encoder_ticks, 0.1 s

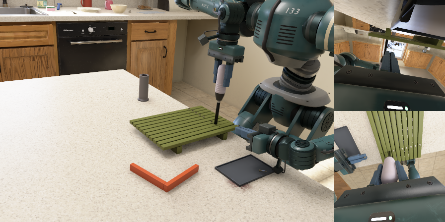R joints 102 4 -97 88 103 -84 81, 410 65 189, 0 0 -100, 3 -100 0, 34. L joints 19 51 -36 85 141 -69 76, 417 184 68, 3 -99 -12, 100 2 4, 2. Torso joints 343. Base. Camera 1098 768 485, -52 -76 -39, -84 54 7
3211,2092,945,3050,3214,1087,2972,34,2266,2634,1635,3017,3654,1258,2918,2,343,0,0,2048

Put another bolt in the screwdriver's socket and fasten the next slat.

3207,2091,940,3052,3210,1091,2973,0,2268,2615,1622,3030,3648,1284,2950,0,342,0,0,2048
